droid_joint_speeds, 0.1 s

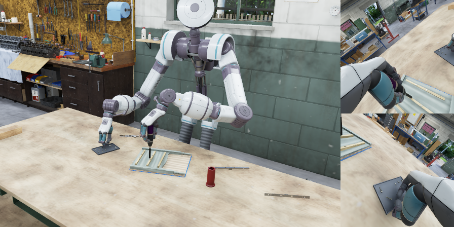R joints 26 25 -11 101 29 -68 -2, 676 -259 774, 0 0 -100, 96 29 0, 0, tips 24 43 133, 27 73 135, 9 54 93. L joints 53 34 -45 110 31 -81 38, 691 98 922, -4 -1 -100, -98 21 4, 24, tips 21 -30 152, 34 -73 154, 11 -75 155. Torso joints 527. Base. Camera 1916 1053 1608, -78 -53 -33, -56 82 3

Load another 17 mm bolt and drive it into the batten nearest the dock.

[0.00, 0.04, -0.12, 0.02, 0.19, 0.04, -0.26, 1.00, 0.000, 0.000, 0.000, 0.000, 0.000, 0.000, 0.000, 0.000, 0.000, 0.00, 0.00, 0.00, 0.00, 0.00, 0.00, 0.00, 0.93, 0.000, 0.000, 0.000, 0.000, 0.000, 0.000, 0.000, 0.000, 0.000, 0.000, 0.000, 0.000, 0.00]
